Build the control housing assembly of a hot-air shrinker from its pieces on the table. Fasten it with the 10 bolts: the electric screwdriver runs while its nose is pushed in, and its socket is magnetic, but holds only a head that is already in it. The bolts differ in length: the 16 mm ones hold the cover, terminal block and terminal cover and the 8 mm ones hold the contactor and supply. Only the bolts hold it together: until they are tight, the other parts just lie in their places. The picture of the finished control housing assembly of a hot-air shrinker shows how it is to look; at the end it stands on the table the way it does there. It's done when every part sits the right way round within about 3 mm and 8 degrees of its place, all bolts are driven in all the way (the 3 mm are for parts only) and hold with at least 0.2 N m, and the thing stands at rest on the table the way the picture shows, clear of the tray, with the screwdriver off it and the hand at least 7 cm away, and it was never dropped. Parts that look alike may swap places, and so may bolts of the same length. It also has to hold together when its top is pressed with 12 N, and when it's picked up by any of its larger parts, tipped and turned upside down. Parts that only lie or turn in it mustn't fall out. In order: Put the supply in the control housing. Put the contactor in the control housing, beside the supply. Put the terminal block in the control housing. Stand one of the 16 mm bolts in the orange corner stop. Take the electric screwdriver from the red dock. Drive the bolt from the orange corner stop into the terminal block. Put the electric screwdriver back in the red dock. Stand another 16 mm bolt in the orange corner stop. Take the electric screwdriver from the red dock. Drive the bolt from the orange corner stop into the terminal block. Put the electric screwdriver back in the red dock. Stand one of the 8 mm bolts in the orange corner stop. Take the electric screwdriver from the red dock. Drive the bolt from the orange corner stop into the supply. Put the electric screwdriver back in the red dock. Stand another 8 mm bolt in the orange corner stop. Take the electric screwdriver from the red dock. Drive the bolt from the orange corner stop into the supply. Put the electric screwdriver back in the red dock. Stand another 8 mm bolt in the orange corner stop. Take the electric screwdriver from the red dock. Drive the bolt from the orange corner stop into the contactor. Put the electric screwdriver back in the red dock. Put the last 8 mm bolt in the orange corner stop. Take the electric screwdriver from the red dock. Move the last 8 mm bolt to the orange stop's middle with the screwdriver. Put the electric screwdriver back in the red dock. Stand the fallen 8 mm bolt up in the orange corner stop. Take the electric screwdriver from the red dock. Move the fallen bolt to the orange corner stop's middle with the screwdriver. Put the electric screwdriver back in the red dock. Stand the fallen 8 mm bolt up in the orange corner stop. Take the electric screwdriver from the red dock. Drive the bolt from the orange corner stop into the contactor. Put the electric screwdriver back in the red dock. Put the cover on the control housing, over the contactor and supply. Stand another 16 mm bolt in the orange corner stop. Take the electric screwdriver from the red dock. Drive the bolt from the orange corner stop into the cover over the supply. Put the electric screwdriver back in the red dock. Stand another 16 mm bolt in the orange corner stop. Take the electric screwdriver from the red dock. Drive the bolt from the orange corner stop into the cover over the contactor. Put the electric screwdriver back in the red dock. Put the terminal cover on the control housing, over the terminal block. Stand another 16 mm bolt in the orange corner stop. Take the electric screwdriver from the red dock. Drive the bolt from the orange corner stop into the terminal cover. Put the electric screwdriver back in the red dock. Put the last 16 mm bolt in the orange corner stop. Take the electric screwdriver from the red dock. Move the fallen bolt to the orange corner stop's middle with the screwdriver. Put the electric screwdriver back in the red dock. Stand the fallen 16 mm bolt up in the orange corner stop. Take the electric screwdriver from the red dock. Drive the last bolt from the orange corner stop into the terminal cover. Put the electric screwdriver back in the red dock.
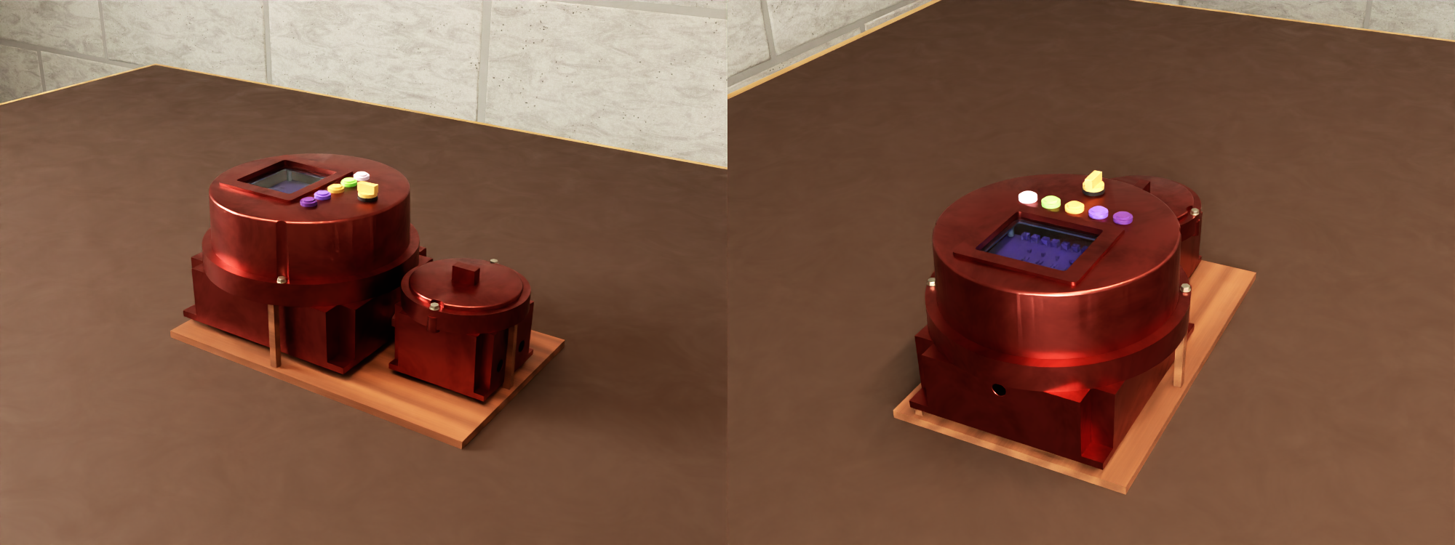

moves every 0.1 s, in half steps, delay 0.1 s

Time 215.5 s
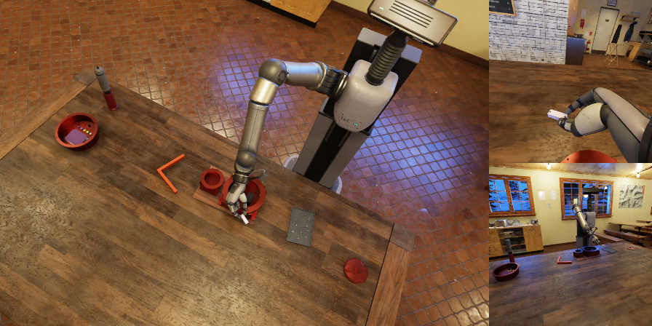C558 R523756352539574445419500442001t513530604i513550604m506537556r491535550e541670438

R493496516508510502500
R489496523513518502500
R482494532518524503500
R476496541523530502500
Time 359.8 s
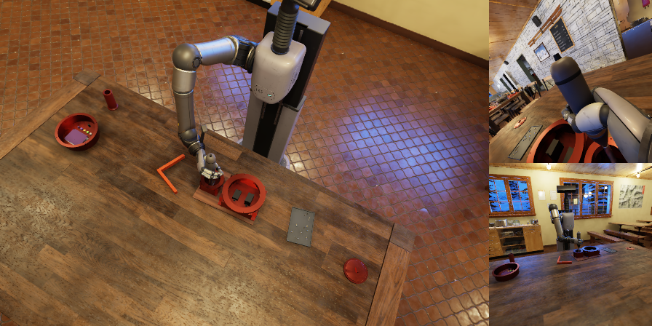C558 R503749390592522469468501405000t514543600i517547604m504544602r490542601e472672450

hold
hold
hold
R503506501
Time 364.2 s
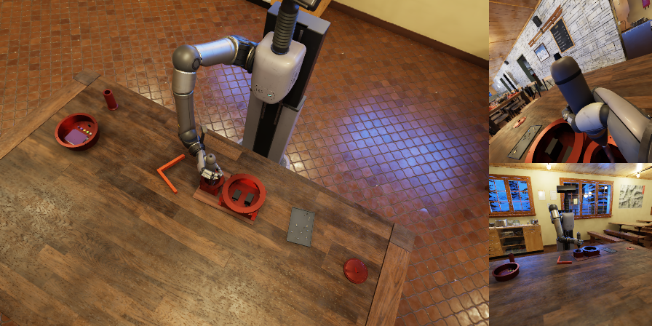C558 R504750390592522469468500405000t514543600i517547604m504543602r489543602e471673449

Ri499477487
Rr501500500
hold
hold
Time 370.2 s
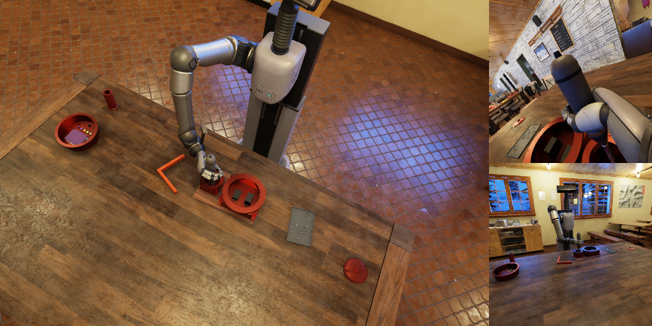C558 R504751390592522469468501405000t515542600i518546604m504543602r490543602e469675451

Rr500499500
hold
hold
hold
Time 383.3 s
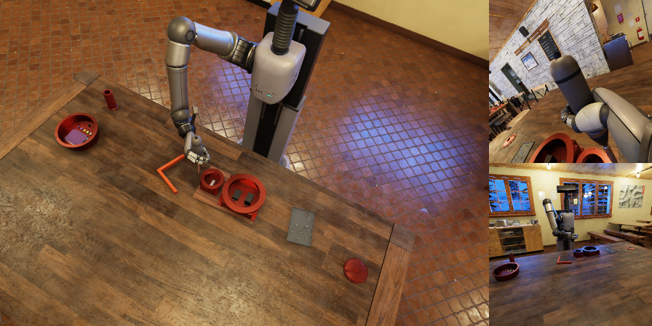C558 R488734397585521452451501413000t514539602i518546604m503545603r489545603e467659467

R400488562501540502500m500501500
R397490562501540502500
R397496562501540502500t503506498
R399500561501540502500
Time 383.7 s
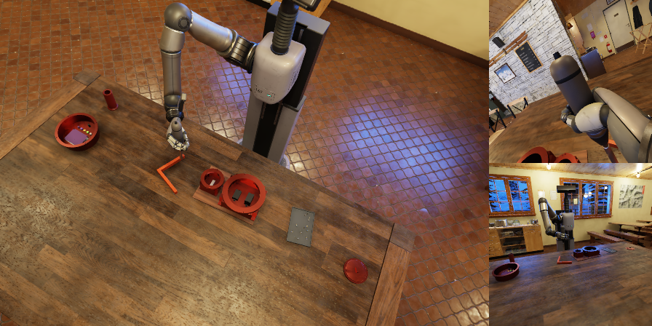C558 R469732408571521433431501427000t514539602i517546604m503545603r490544602e463656479

R401502564501540502500
R403502567500540500500
R405500571500542500500
R406500572501542502500i500491496
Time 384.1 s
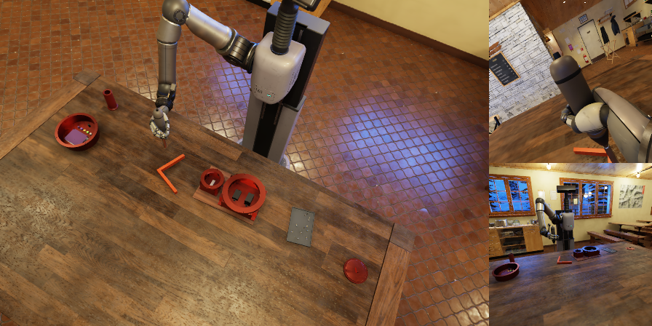C558 R450733419553521418416501446000t514539602i517546604m503546603r489544602e461656487

R410498575501542502500
R414494577501544502500
R418490577501544502500r500500501e504490518
R420486576501544502500e510488494
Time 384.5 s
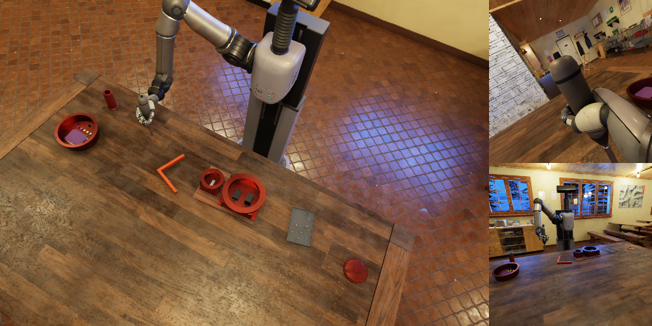C558 R433733433530521407405501470000t514539602i518546604m503546603r489544602e460656494

R423484574501544502500e512488485
R426484574501544502500
R427484576501544502500e510492482
R428482578501542502500e508494479
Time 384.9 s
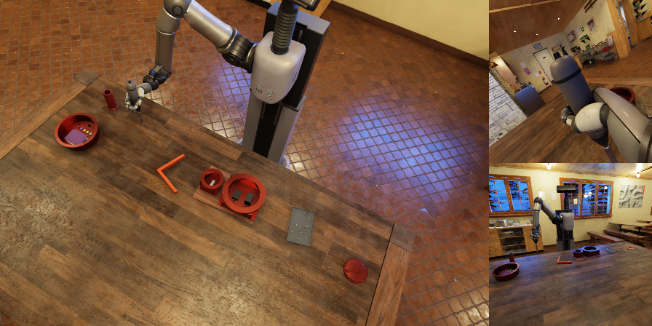C558 R418731447503521402400501497000t514539602i518546604m503546603r489545603e462654493

R430484577503542501500t504507498
R429484575500544500500
R429486575500544500500
R428486573501544502500
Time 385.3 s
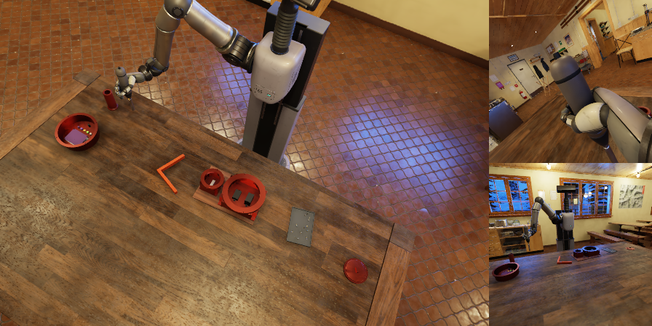C558 R404729461478522405403501523000t514539602i518546604m503546603r489545603e463653492

R427486571503544501500
R427488569503544501500
R426490570502544499500
R426494570500544500500
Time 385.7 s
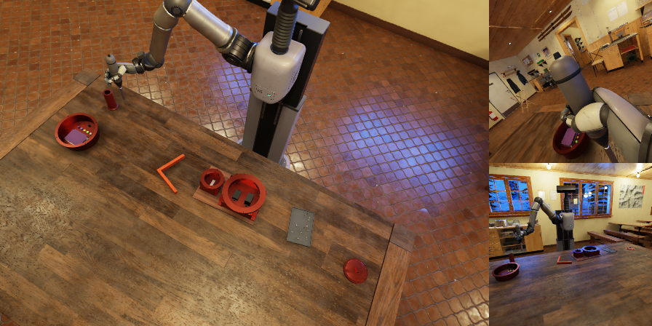C558 R391727475453522414412501548000t515539602i518546604m503546603r489545603e462653494

R429494568500540500500t503507497e486518490
R435496559501536502500
R449496546503530501500
R463496532503522501500
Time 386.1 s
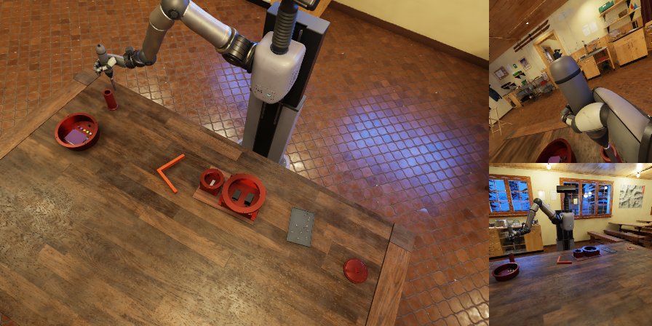C558 R377727488434521428427501568000t515539602i518546604m503546603r489545603e460656493

R481496519502514499500
hold
hold
hold
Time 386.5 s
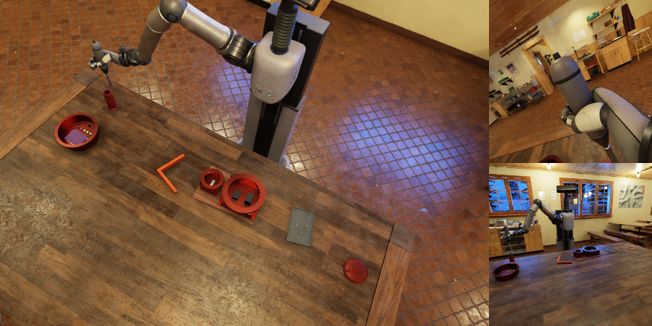C558 R372727493427522435434501575000t515539602i518546604m503546603r489545603e458658492

hold
hold
hold
hold
hold
hold
hold
hold
Ri499491497
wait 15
R502496499
R495502492
R487510482
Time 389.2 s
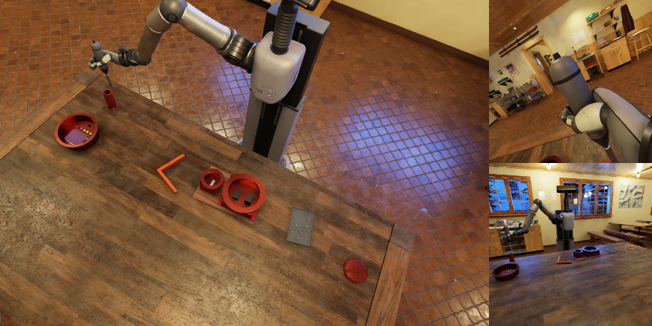C558 R372727492427522436434501575000t515539602i517547605m503546603r489544603e458658492

R481520477500500500500
R481526477499500503500t502506498
R489534483
R497540492
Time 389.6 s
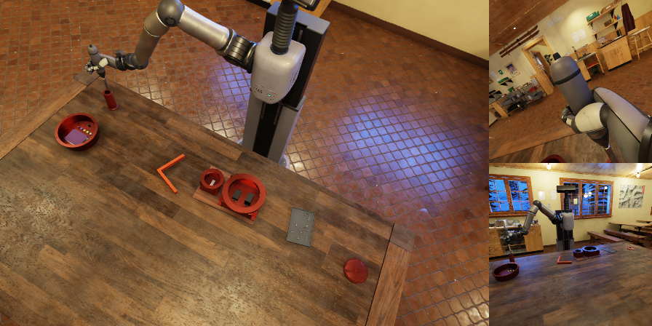C558 R368731489427521435434500575000t515539602i517547605m503546603r489544603e456662491

R502548499
R503554501
R502558499
R503556498
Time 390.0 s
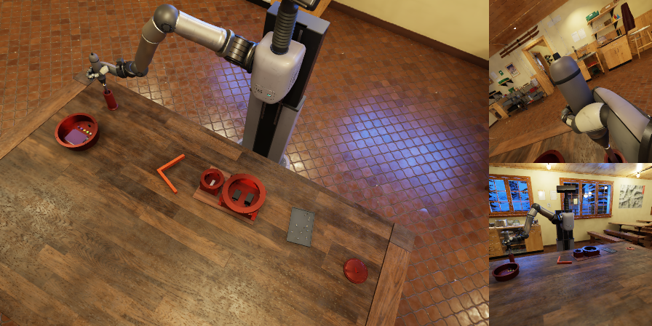C558 R367739488426520435434500575000t514539602i517546605m503546603r489544603e452669492

R503550498
R504542500
R503526501
hold
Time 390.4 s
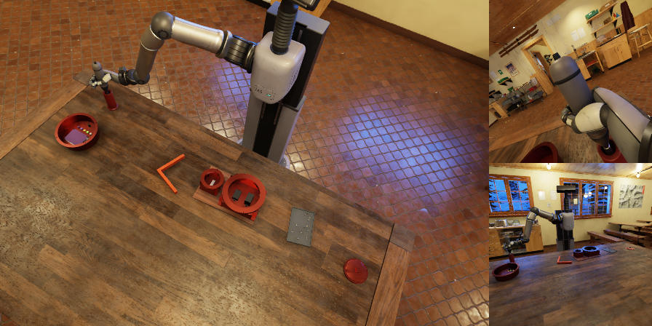C558 R367749488426520436434500575000t514539602i517546605m503546603r489544603e448677494

hold
Rr500499499
hold
hold
hold
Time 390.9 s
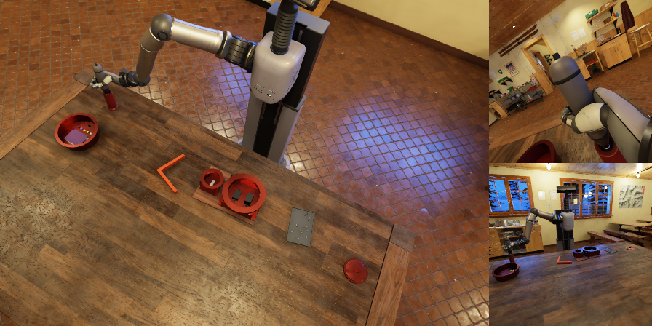C558 R367751488426520435434500575000t514539602i517546605m503546603r489544602e448679495

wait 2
R506500501t503507498
R506504501
R507508500
R506508501
R506508501
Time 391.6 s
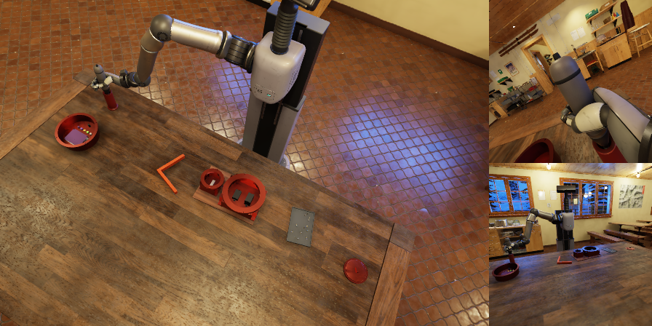C558 R368753488426520435434500575000t514539602i517546605m503546603r489544602e447679495

R503508501
R503508501
R503508501
R503508501
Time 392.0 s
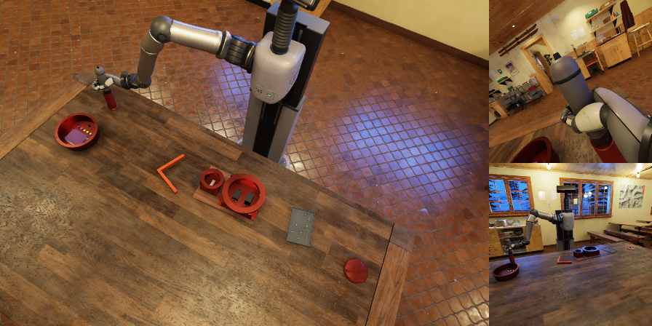C558 R368755488426520435434500575000t514539602i517546605m503546603r489544602e447681495

R503508501
R503496501
hold
hold
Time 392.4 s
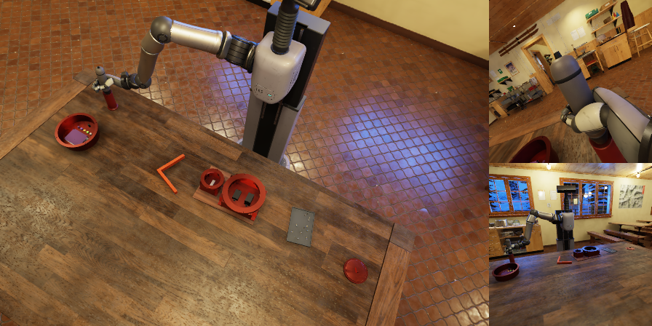C558 R368755488426521435434500575000t515539602i517546605m503546603r489544602e447682496

hold
Rt503508497
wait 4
Rt501504499i500495498
Rt500499500i500499500
Rt500498500i500501500m500502500r500502500
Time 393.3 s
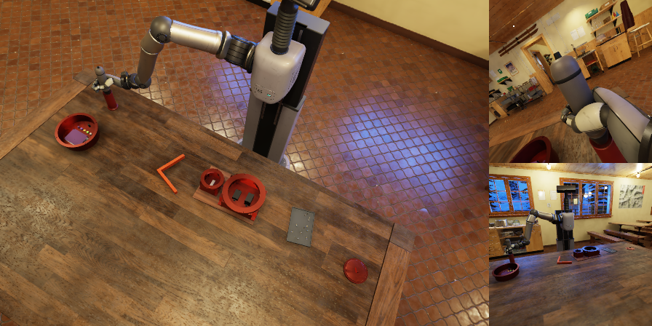C558 R368755488426520435434500575000t514539602i517547605m503546603r489544602e447682495

Rt500498500i500503500m500503500r500503500
Rt500497500i500504500m500505500r500504500
Rt500490501i500508500m500509501r500510500
R502498499t499485502i500510500r500508499
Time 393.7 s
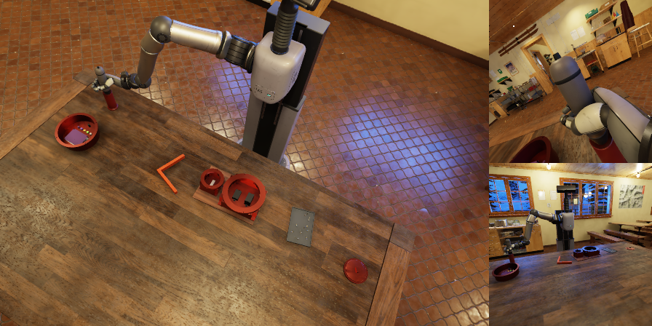C558 R368755488426520435434500575003t514535602i517551605m503550603r489547602e447682496

Rt499486502m500506502r500508500
Rt499492501i500503500m500503501r500506500
Rm500502501
Rt500493500i500506500m500509500r500510500
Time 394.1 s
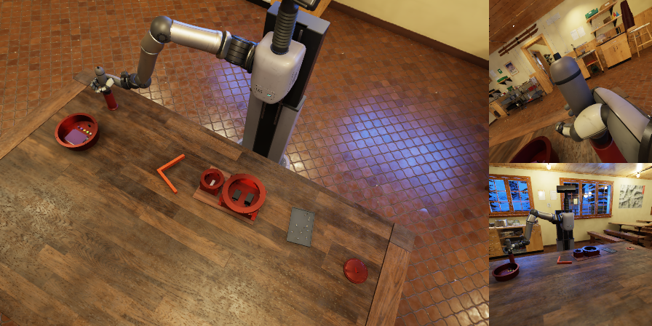C558 R368755488426520435434500575025t513521604i517559605m503557605r489557602e447682495

Rt500490500i500509500m500511500r500511500
hold
hold
hold
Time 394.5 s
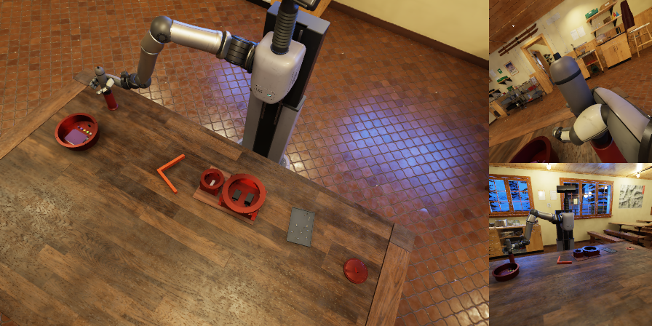C558 R368755488426521436434500575043t513512604i517567605m503567605r489568602e447682495

hold
Rt500493500i500507500m500507500r500507500
Rt500487500i500513500m500513500r500513500
hold
hold
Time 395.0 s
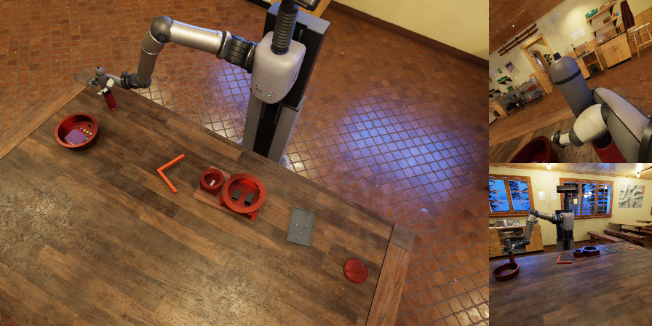C558 R368755488426521435434500575061t513503605i517577605m503577605r489577602e447682495

Ri500502500r500502500
hold
R508498505
R517498513
R533498527
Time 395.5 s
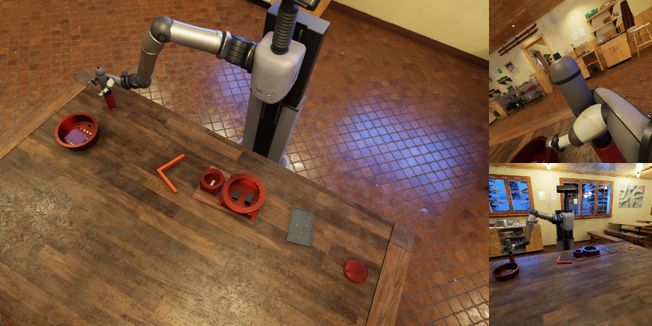C558 R368755489426521436434500575070t513498604i518581605m503581605r489581602e447682495

R549498540
R560498552
R566498558
R562498554
